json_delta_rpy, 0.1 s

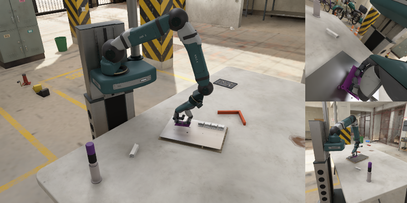R 295 246 49, 14 -8 -99, -79 -62 -6, 0, tips 18 35 106, 19 56 107, 7 43 71. Base. Camera 1221 -434 815, -77 42 -48, 50 87 -4

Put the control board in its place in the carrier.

{"arm": {"position": {"x": -0.1, "y": 0.0, "z": -4.5}}}
